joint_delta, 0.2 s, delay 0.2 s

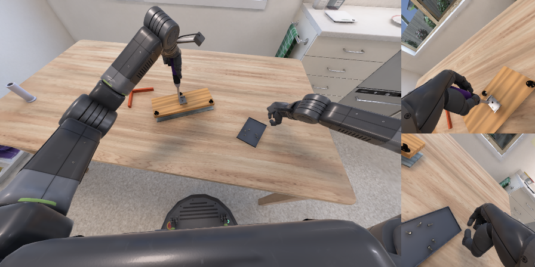R joints 77 75 -89 116 45 -55 63, 471 -352 57, 0 0 -100, 99 -12 0, 1, tips 17 36 106, 18 59 108, 7 44 74, -10 40 66, -21 39 60. L joints 78 11 -52 74 34 -92 40, 638 62 199, -3 5 -100, -100 4 4, 11, tips 29 -34 121, 23 -59 124, 6 -62 124, -11 -42 56, -22 -41 51. Torso joints 241. Base. Head -3 53. Camera 108 -6 555, 53 -3 -85, -6 -100 0

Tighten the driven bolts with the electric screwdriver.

R501500500500501499499501t500500500i500500500m500500500r500500500l500500500 L490504496504500503498489t483478492i498517494m499519493r500500499l500500500 B500500500
